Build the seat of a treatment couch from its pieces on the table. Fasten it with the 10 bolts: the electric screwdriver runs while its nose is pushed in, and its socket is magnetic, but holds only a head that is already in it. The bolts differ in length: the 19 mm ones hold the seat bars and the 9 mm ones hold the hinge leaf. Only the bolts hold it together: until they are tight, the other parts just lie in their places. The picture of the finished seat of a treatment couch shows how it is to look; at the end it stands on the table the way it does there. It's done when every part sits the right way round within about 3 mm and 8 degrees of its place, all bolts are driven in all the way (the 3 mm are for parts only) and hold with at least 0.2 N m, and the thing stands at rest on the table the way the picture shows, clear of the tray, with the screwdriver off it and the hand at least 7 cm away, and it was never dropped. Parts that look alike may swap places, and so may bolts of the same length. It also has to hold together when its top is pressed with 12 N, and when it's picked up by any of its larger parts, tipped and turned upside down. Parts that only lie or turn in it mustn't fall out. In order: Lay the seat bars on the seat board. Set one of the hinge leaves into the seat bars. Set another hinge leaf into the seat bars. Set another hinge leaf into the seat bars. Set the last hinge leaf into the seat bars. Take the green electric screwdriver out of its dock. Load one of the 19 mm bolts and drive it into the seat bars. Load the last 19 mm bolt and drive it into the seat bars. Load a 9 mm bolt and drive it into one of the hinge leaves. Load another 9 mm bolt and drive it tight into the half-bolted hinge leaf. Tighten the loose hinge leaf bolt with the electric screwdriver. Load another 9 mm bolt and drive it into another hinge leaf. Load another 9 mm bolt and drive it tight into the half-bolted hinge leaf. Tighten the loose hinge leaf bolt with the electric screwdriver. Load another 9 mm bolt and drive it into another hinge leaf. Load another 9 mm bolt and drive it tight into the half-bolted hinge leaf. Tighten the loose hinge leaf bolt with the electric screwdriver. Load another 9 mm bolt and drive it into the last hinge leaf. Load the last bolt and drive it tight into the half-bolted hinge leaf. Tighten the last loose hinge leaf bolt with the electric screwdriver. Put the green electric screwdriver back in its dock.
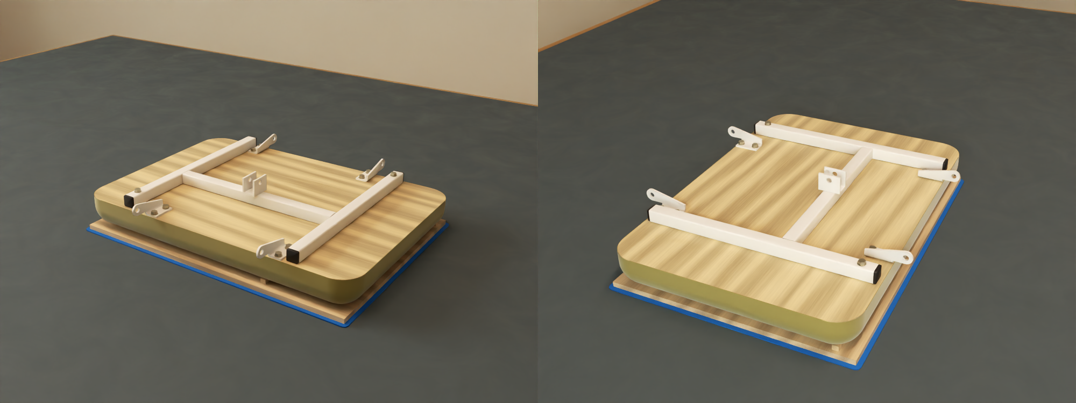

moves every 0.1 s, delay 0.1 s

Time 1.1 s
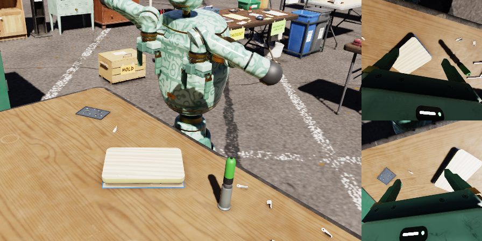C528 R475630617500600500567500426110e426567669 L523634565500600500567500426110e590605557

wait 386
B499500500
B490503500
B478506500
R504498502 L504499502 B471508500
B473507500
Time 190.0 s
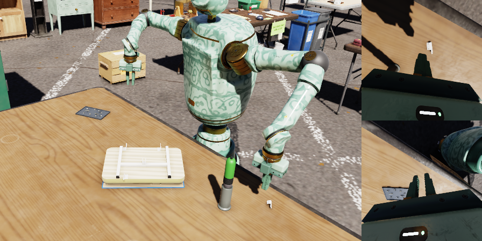C528 R446680693500600500600500494015e460606761 L589695500500600501581501441000e622590541

L512519489499486499500
L507512495500492500500
hold
hold
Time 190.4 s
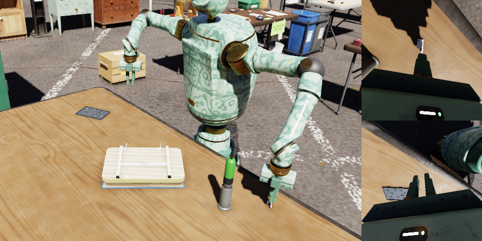C528 R446680693500600500600500494015e460606761 L595703494500600501592500460000e619595537

L500500501
hold
hold
hold
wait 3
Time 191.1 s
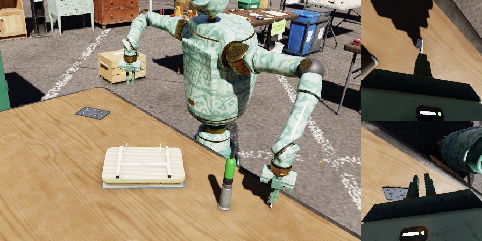C528 R446680693500600500600500494015e460606761 L595703494500600501592500460000e619595537

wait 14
L500501500499497500500
L500503500499493500500
L500505500500490500500
L500506499500489500500
L500506500500491500500
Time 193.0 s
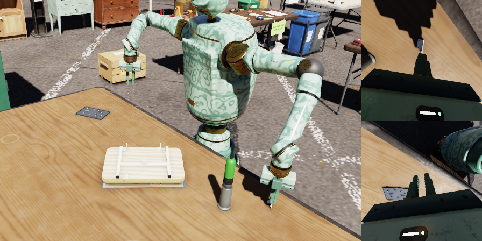C528 R446680693500600500600500494015e460606761 L595704494500600500595500468000e618595536

L500505500500494499500
L500504500
L500503500
L500502500
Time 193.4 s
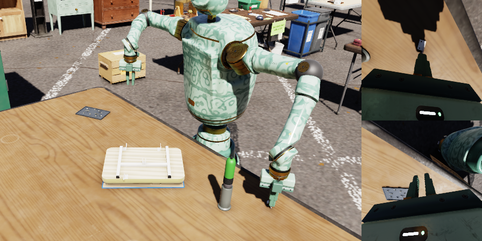C528 R446680693500600500600500494015e460606761 L595707494501600500597499477000e617596535

L500502500
hold
L500501500
hold
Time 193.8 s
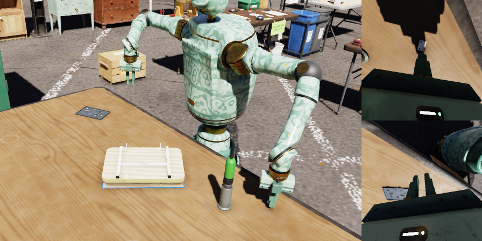C528 R446680693500600500600500494015e460606761 L595707494501600500597499477000e616597535

L501501500
L501501500
L500501500
L500502501
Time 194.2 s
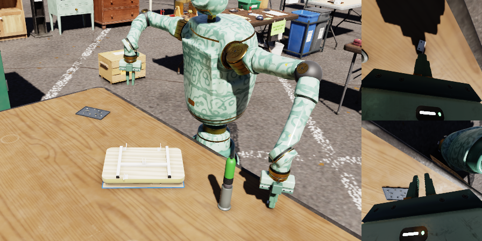C528 R446680693500600500600500494015e460606761 L595708494501600500597499477000e616597535

L500500500
L501501500500500500500
L501501500
hold
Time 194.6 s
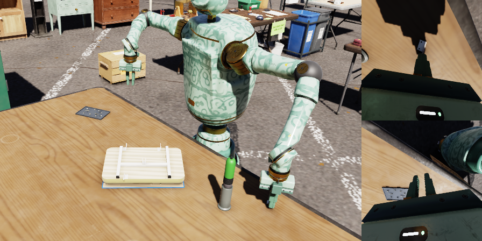C528 R446680693500600500600500494015e460606761 L595708493501600500597499477000e616597535

hold
hold
hold
L502502500
L503502500
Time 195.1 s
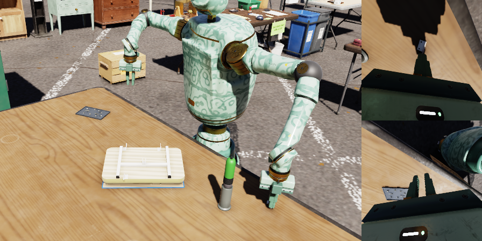C528 R446680693500600500600500494015e460606761 L595708493501600500597499477000e616597535

L504502500
L505502499
L505503499
L504504500
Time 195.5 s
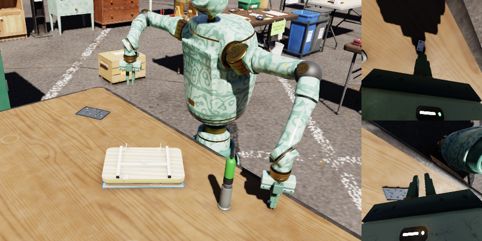C528 R446680693500600500600500494015e460606761 L596708493501600500597499477000e616597535

L503504500
L503505500
L502505500
hold
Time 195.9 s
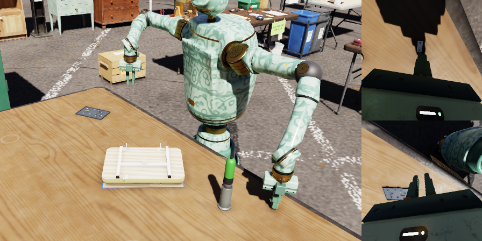C528 R446680693500600500600500494015e460606761 L598708493501600500597499477000e617597535

L501496500500495500500
L501489501500491500524
L503485507500488500500
L504484512500487500500
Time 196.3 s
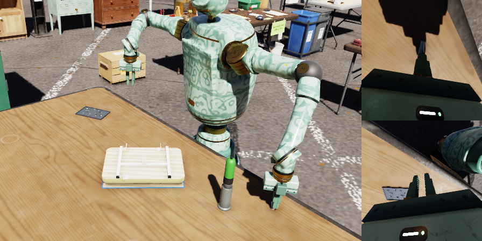C528 R446680693500600500600500494015e460606761 L598707493501600500599499483000e617596535

L504489510500491500500
hold
hold
L500500500
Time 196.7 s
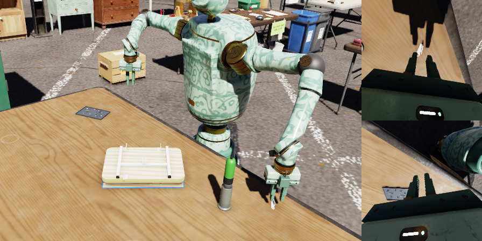C528 R446680693500600500600500494015e460606761 L599703497501600500600499496024e619591538

hold
hold
hold
L500500500
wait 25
L501502504500498500500
L502507510500496501500
L502512511500496501500
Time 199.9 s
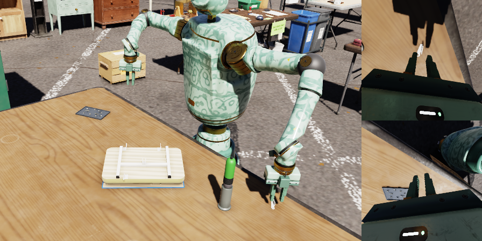C528 R446680693500600500600500494015e460606761 L599703497501600500600499496024e619591538

L502513508
L502511504
L505506501
L507503500
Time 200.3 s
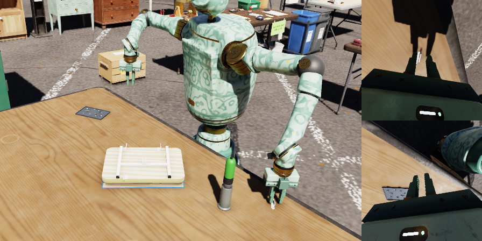C528 R446680693500600500600500494015e460606761 L600708500500600500600500500024e618593537

L508501500
L509500500
L509499500
L507495500
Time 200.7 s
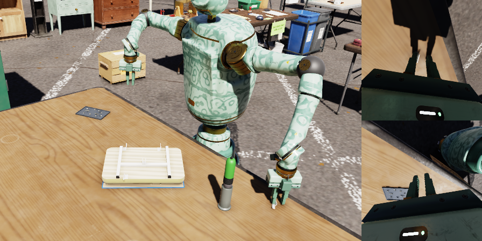C528 R446680693500600500600500494015e460606761 L603709500500600500600500500024e619593537

L504489499
L497487494500500500490
L489491488
L485496485
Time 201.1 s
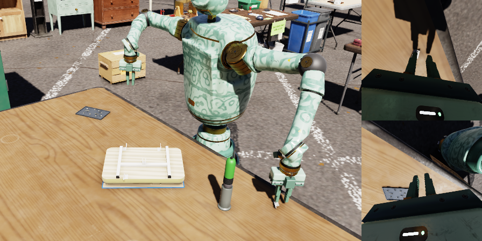C528 R446680693500600500600500494015e460606761 L604706499500600500600500500016e620591539

L486499485
L491499489
hold
L499499499
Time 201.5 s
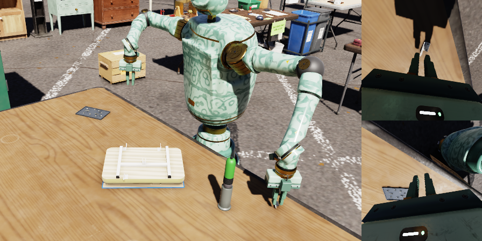C528 R446680693500600501600500494015e460606761 L599705494500600500600500500014e617594536

hold
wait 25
L500503500
L500508500500501500500
L500511501500502500500
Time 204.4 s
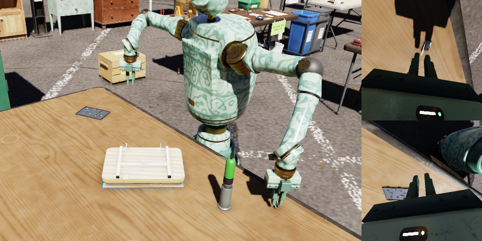C528 R446680693500600500600500494015e460606761 L599705493500600500600500500014e617594536

L500510501
L501507500
L500503500
hold
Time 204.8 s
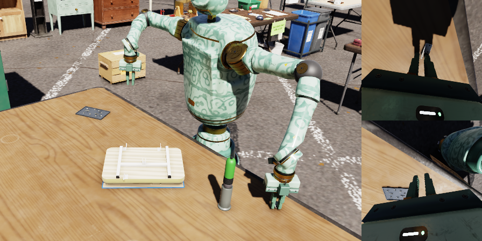C528 R446680693500600500600500494015e460606761 L599709493500600500600500498014e616596534

hold
L500500500499500500486
hold
hold
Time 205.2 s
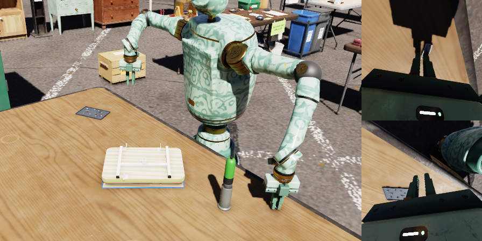C528 R446680693500600500600500494015e460606761 L599709493500600500600500498001e616596534

hold
hold
hold
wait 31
L500495500
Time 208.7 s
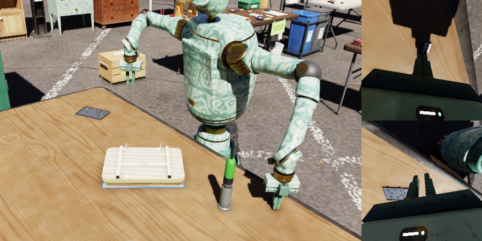C528 R446680693500600500600500494015e460606761 L598709493500600499600500498001e616596534

L500485500
L496473501
L488463504499499500500e511479513
L480464512
